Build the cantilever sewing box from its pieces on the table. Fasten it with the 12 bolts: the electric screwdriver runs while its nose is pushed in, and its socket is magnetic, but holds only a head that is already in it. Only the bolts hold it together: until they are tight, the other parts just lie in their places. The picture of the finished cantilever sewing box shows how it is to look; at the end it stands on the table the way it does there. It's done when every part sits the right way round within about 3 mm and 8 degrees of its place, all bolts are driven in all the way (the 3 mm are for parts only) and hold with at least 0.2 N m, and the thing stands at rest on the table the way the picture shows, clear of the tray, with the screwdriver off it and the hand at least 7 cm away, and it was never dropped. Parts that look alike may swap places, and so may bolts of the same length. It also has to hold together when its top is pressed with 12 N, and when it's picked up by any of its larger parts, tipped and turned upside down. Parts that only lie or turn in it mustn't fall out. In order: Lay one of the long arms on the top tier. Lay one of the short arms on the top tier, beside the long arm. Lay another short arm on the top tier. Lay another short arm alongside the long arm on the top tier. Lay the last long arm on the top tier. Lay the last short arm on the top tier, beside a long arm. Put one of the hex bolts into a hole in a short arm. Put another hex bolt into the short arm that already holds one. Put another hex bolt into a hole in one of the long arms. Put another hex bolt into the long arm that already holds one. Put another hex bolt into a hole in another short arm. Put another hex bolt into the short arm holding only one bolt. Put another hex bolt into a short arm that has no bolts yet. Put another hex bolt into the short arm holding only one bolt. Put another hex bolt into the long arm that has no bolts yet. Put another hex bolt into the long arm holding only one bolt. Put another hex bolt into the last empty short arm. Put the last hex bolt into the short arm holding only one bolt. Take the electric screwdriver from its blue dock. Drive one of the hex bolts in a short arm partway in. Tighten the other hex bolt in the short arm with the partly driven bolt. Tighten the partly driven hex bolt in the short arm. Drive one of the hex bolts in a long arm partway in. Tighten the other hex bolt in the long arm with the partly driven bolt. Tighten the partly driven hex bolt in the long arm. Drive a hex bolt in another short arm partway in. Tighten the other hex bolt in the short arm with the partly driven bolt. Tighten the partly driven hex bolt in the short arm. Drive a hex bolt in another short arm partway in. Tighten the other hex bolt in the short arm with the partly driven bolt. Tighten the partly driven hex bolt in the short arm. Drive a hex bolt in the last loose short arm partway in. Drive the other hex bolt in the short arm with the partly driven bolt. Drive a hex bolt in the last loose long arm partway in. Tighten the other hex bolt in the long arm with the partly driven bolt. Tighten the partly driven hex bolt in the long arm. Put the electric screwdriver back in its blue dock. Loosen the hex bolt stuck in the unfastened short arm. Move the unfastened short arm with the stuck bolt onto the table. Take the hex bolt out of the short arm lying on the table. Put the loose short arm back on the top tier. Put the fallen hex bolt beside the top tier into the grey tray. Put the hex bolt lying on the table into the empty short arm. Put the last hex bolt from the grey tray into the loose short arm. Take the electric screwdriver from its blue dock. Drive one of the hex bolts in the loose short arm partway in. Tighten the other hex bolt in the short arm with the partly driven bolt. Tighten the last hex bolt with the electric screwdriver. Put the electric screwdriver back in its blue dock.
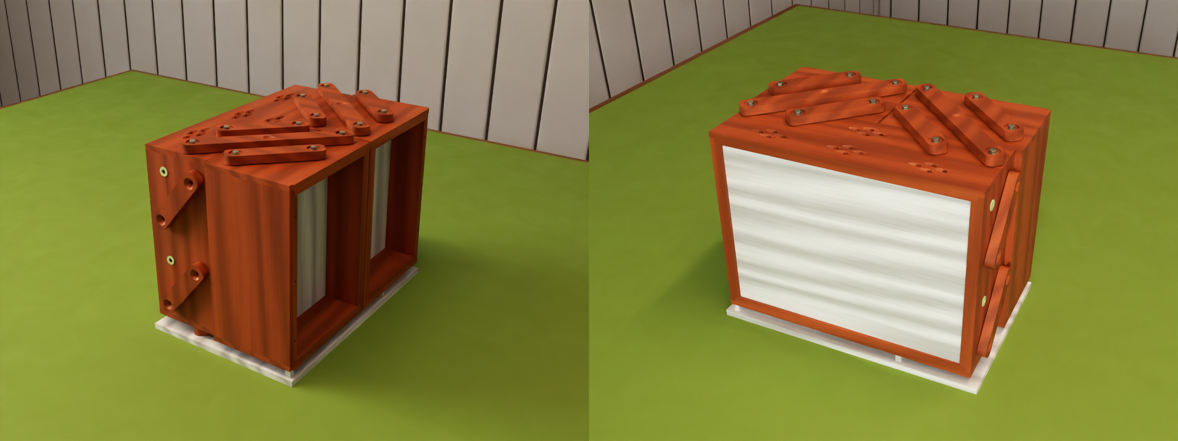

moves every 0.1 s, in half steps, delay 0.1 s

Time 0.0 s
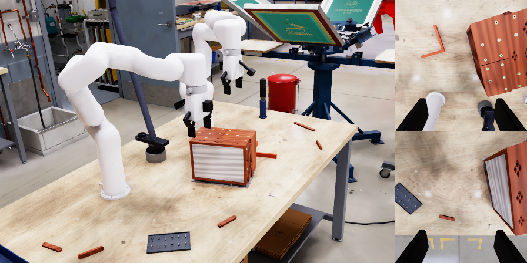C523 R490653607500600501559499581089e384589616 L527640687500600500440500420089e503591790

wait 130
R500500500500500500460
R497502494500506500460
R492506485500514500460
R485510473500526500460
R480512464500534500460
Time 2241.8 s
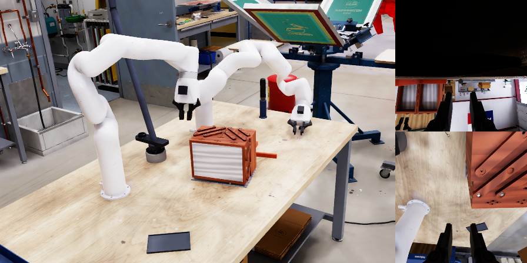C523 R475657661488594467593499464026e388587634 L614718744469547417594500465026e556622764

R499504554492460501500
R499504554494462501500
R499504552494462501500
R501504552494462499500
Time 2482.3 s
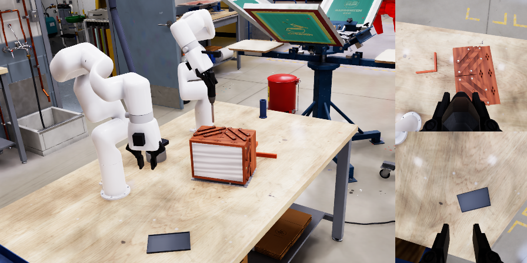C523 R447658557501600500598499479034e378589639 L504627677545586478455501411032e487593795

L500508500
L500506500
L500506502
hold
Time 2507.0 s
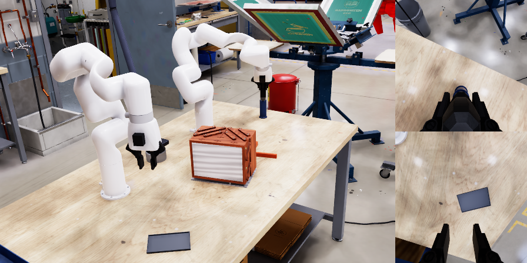C523 R447658557501600500598499479034e378589639 L580681826508586550598501483032e472598800

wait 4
L500500500500500500524
hold
hold
hold
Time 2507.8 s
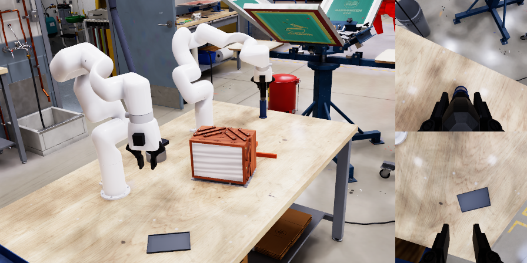C523 R447658557501600500598499479034e378589639 L580681826508586550598501483041e472598800

hold
hold
L500500498
L497484490
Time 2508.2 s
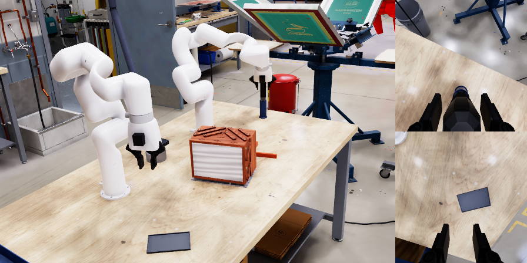C523 R447658557501600500598499479034e378589639 L580681826508586550598501483056e472598800

L496460478
L495432466
L494414456
L494402456e486508501
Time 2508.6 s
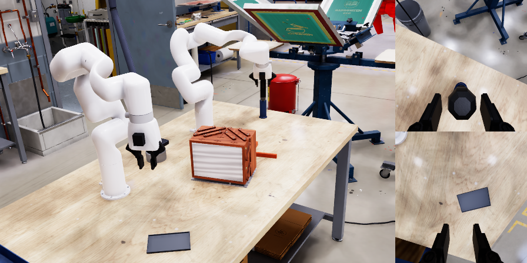C523 R447658557501600500598499479034e378589639 L579674822508586550598501482056e469599799

L494400458
L493416469
L496438476
L497464488
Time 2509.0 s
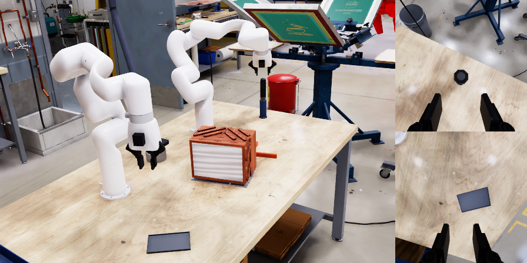C523 R447658557501600500598499479034e378589639 L578655813509586550598500482056e466601799

L499484494
hold
hold
hold
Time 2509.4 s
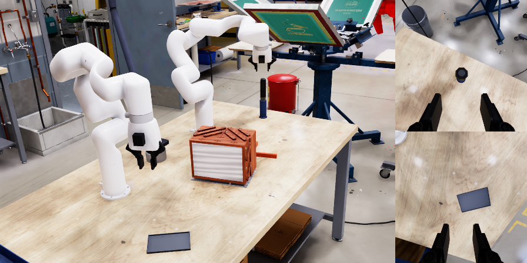C523 R446658557501600500598499479034e378589639 L577650812508586550598501482056e466600799

hold
hold
hold
hold
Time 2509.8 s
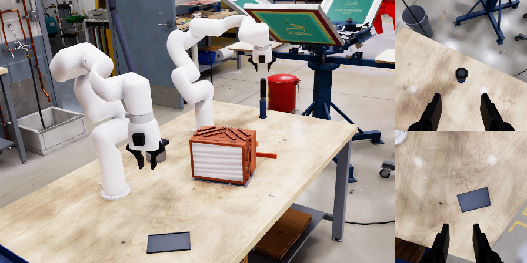C523 R447658557501600500598499479034e378589639 L577650812508586550598501483056e467600799

hold
hold
hold
hold
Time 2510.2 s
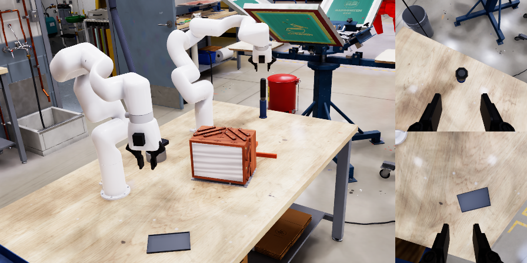C523 R447658557501600500598499479034e378589639 L577650812508586550598501483056e467600799

done
